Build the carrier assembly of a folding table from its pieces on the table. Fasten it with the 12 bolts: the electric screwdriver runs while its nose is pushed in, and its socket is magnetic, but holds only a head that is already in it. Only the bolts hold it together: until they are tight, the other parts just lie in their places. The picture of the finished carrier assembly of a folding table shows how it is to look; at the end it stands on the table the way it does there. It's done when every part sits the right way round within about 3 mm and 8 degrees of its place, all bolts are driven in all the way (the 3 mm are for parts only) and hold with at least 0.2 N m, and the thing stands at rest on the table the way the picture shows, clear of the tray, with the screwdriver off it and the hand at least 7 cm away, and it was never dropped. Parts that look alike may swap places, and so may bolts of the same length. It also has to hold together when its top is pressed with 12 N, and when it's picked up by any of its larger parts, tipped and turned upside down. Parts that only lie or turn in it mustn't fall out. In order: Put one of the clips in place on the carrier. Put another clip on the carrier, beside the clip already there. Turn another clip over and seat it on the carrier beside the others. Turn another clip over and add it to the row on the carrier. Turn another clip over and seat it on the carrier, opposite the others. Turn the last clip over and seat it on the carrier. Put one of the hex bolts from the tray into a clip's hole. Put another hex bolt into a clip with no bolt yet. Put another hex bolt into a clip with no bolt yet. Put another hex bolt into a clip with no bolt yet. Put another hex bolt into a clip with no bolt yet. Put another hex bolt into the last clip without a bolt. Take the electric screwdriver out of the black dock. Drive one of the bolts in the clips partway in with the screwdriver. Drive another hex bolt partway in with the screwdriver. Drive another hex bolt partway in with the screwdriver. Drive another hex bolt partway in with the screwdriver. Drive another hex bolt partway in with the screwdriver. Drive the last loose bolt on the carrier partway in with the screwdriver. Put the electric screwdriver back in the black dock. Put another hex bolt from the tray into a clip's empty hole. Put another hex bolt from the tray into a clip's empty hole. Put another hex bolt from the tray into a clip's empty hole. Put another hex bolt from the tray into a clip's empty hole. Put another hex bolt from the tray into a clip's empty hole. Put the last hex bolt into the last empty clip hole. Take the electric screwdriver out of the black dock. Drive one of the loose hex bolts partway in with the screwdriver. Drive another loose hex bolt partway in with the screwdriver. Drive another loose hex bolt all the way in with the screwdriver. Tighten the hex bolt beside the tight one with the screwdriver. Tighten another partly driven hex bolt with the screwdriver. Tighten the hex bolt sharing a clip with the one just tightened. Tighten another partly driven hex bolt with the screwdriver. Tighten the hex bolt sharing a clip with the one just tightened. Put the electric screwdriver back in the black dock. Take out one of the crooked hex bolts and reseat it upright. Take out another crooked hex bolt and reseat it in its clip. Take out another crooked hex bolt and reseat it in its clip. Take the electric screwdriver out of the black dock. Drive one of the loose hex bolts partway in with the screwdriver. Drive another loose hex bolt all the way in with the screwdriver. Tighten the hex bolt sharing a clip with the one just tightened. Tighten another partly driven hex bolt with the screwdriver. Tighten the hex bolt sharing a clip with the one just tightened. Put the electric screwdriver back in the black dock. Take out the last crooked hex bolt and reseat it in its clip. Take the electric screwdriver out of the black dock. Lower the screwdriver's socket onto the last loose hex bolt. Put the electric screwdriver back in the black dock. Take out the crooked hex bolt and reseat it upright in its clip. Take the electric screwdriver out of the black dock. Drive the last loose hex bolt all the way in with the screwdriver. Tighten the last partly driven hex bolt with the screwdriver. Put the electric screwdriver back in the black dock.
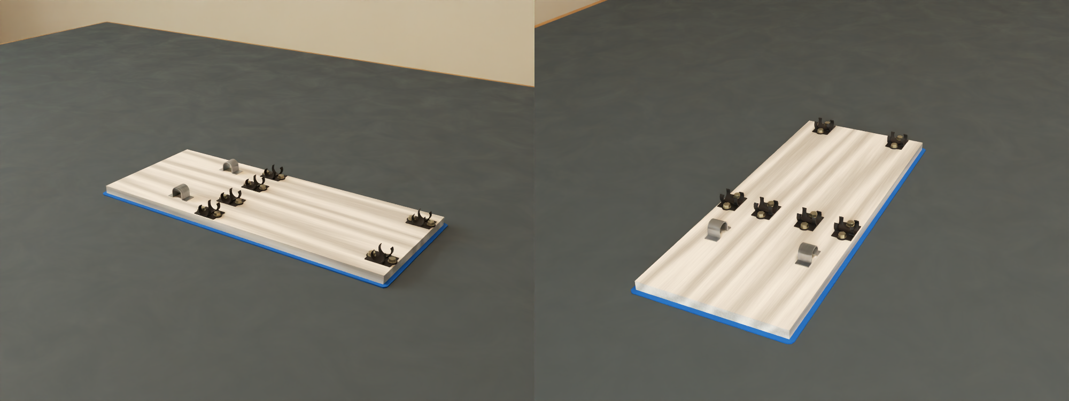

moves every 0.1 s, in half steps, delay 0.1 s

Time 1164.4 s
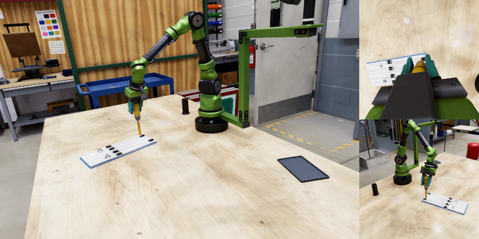C520 R437585529474591532577499564034e514490530

hold
hold
Re496500508
hold
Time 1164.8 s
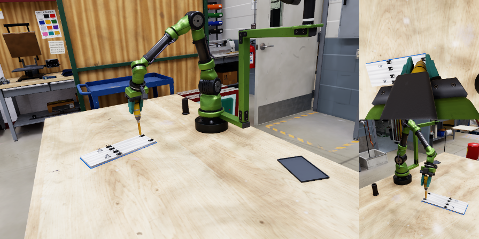C520 R438585529474591532577499564034e514490531

hold
hold
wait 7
R500502500
R500504500
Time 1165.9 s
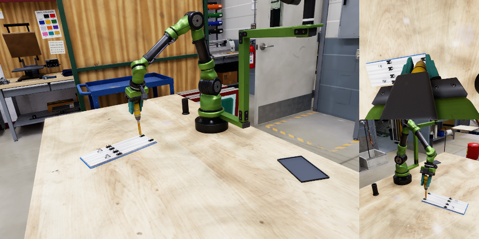C520 R437585529474591532577499564034e514490531

R500506500
R500504500
R498502501500498500500
R498504501500496500500
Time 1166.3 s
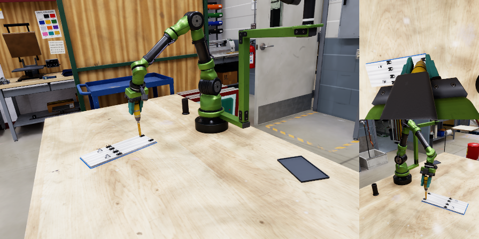C520 R437586529474591532577499564034e513490531

hold
hold
hold
hold
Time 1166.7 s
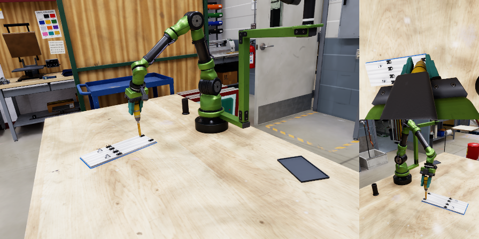C520 R437586529474591532576499565034e513490531

hold
hold
hold
hold
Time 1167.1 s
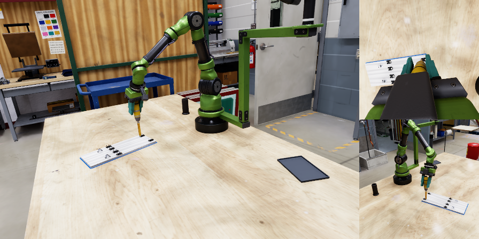C520 R437586529474591532576499565034e513490531

hold
hold
hold
R501506502
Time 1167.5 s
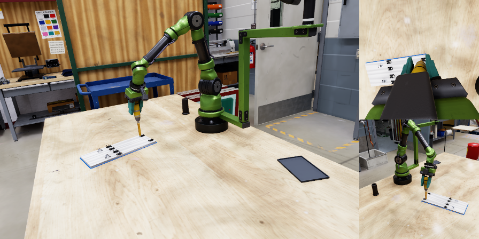C520 R437586529474591532576499565034e513490531

R501510502
R501512502
hold
R501504502502500499500
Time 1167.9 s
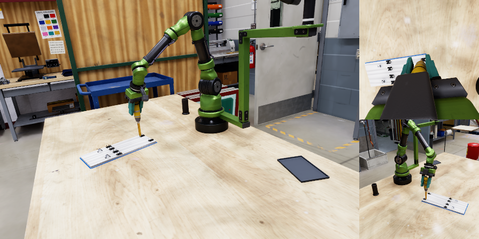C520 R437587529474591532576500565034e513490531

R500500500
R500500500
hold
R501502502
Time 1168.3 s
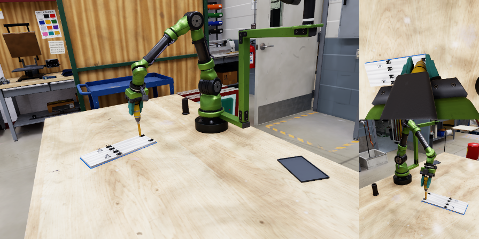C520 R437586529474591532576499565034e513490531

hold
hold
hold
hold
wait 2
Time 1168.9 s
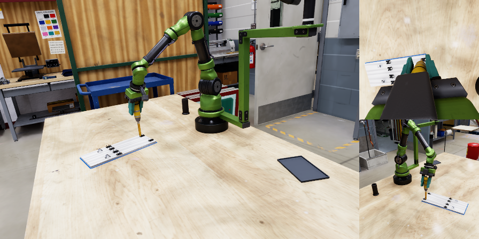C520 R437586529474591532576499565034e513490531

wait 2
R500502500
R500504500
R500506500
R500508500
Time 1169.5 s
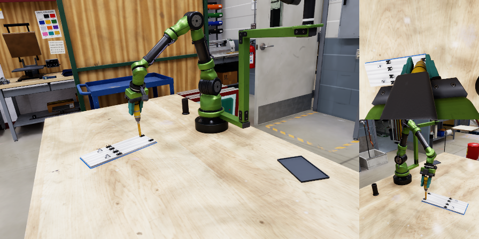C520 R437587529474591532576499565034e513490531

R501510502
R501510502
hold
hold
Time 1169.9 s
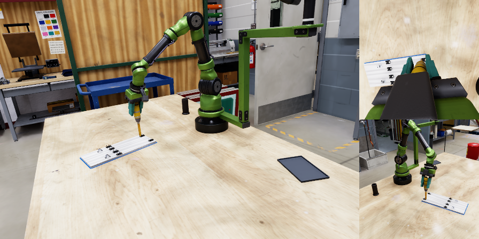C520 R437587529474591532576499565034e513490531

hold
hold
hold
hold
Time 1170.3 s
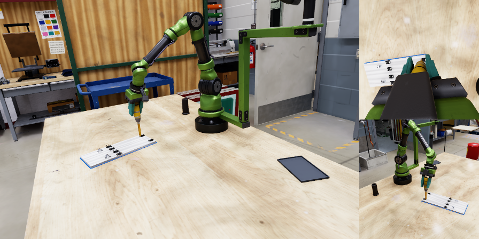C520 R437587529474591532576499565034e513490531

hold
hold
hold
R500504500
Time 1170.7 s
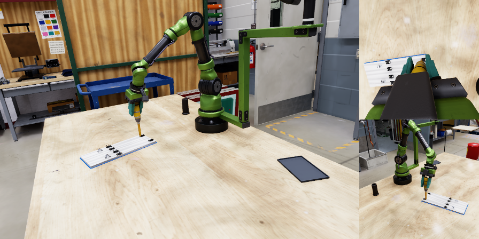C520 R437587529474591532576499565034e513490531

R500502500
R500500500
R501498502
hold
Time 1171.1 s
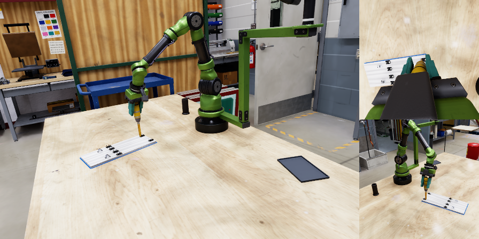C520 R437587529474591532576499565034e513490531

hold
R500500500
hold
hold
Re496500508
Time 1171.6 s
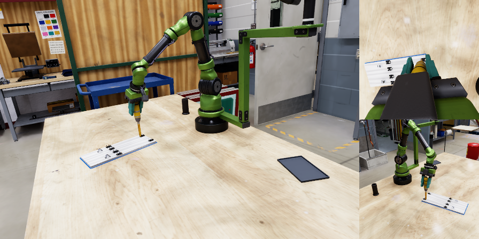C520 R437587529474591532576499565034e513490531

hold
hold
hold
hold
R500502500
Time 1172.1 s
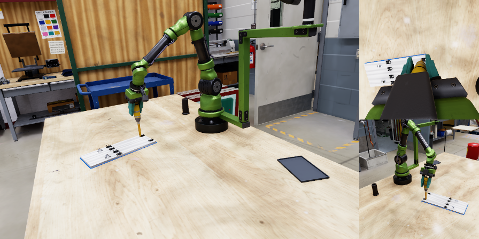C520 R437587529474591532576499565034e513490532

R500506500
R500508500
R501510502
hold
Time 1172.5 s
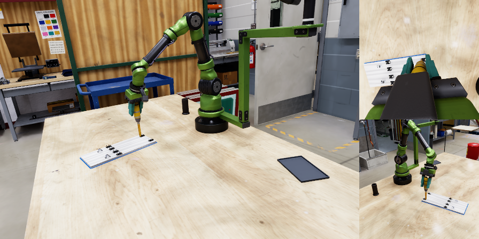C520 R437587529474591532576499565034e512490531

R501508502
hold
hold
hold
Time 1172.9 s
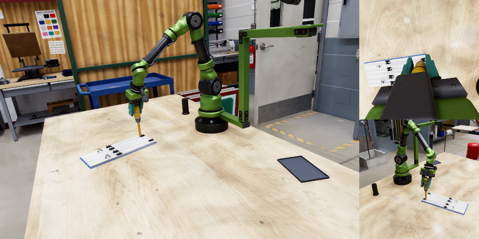C520 R437588529474591532576499565034e512490532

hold
R500508500
hold
hold
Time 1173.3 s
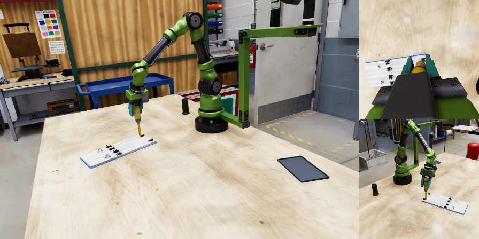C520 R437588529474591532576499565034e512490531

hold
hold
hold
hold
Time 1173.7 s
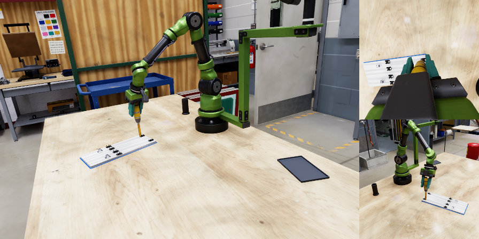C520 R437588529474591532576499565033e512490531

hold
hold
hold
R501504502
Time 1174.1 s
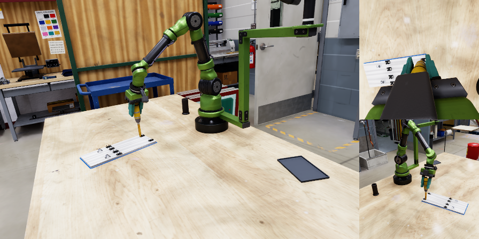C520 R437588529474591532576499565033e512490531

R501502502
R501500502
R501500502
R501500502
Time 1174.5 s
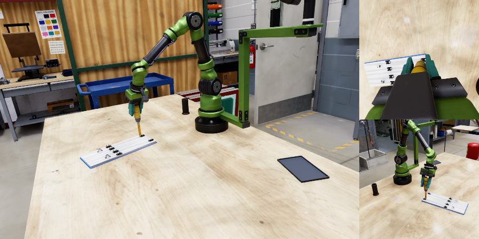C520 R437587529474591532576499565033e512490532

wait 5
R500502500
hold
hold
hold
hold
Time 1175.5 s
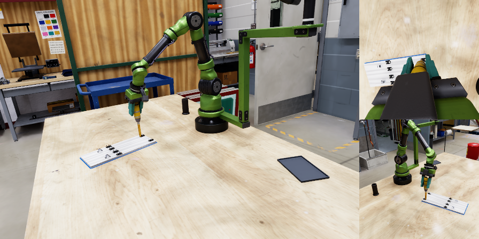C520 R437587529474591532576499565033e512490532

hold
hold
hold
R500506500
R500508500
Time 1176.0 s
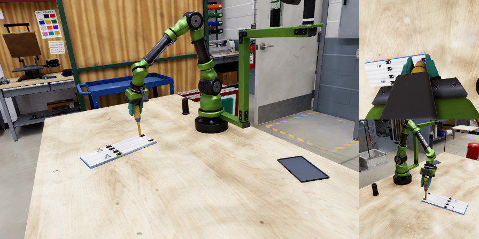C520 R437587529474591532576499565033e512490532

R501508502
R501508502
hold
hold
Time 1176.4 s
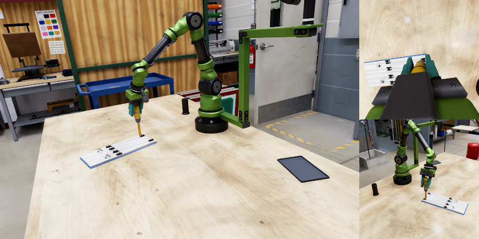C520 R437588529474591532576499565033e512490532

hold
R500508500
hold
hold
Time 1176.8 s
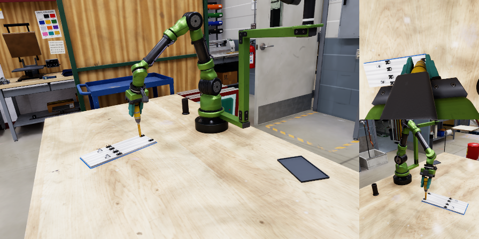C520 R437588529474591532576499565033e512490531

hold
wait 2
R501504502
R501502502
R501500502
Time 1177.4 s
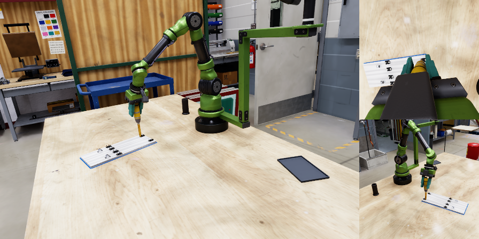C520 R437588529474591532576499565033e512490531

R501500502
R500500500
hold
hold
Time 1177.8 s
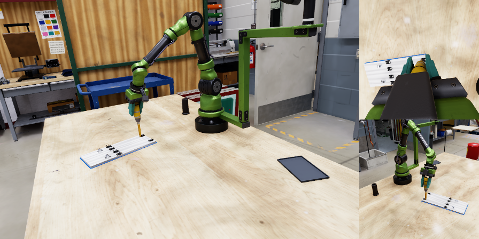C520 R437587529474591532576499565033e512490532

hold
hold
hold
hold
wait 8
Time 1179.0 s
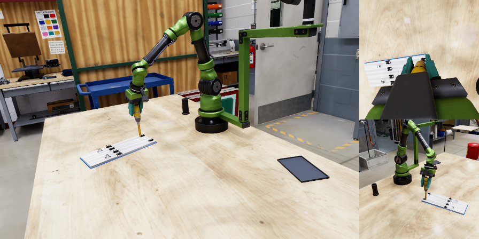C520 R437587529474591532576499565033e512490532

hold
hold
hold
hold
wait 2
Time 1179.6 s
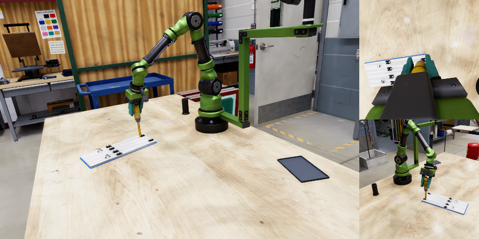C520 R437587529474591532576499565033e512490532

hold
hold
hold
hold
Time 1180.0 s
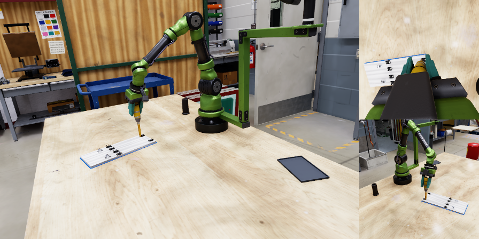C520 R437587529474591532576499565033e512490532

hold
hold
hold
hold
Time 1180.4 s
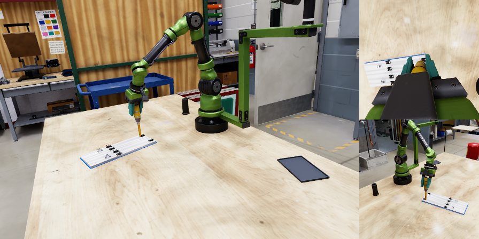C520 R437587529474591532576499565033e512490532

hold
hold
hold
hold
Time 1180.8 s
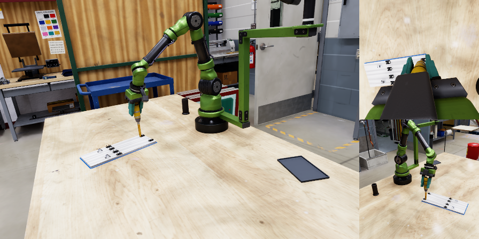C520 R437587529474591532576499565033e512490532

hold
hold
hold
hold
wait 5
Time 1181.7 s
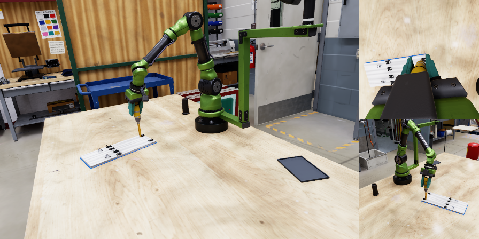C520 R437587529474591532576499565033e512490532

hold
hold
hold
hold
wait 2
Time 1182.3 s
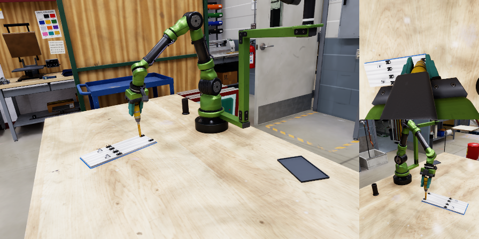C520 R437587529474591532576499565033e512490532

hold
R500502500502500499500
R496502498504500495500
R493502493507500490500
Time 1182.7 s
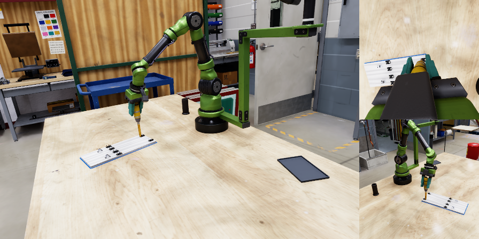C520 R437587529474591532576499565033e512490531

R487504489511500487500
R485504486514500485500
R483506487514500482500
R482506486514500482500
